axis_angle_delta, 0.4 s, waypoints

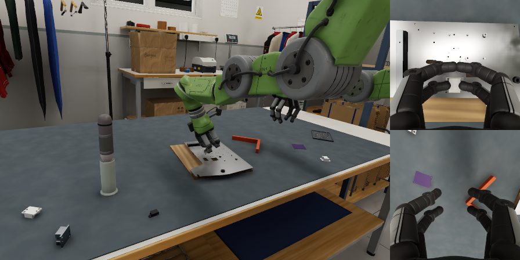R 550 -268 142, 0 0 -100, 14 99 0, 45, tips 18 -31 147, 18 31 146, -18 31 146, -18 -31 147. L 587 77 46, -8 -41 -91, -99 17 1, 0, tips 18 8 130, 18 -4 130, -18 -15 130, -18 14 130. Base. Camera -121 592 404, 81 -50 -31, -51 -86 6

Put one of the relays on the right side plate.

right position: 0.0 0.0 0.0; gripper: 4.5; thumb: 0.0 -0.1 0.0; index: 0.0 0.0 0.0; middle: 0.0 0.0 0.0; ring: 0.0 0.0 0.0
left position: 0.2 0.2 -1.6; rotation: 0.88 -0.28 0.38 1.2; gripper: 0.0; thumb: 0.0 -0.5 -0.3; index: 0.0 0.7 -0.5; middle: 0.0 0.7 -0.4; ring: 0.0 -0.7 -0.4
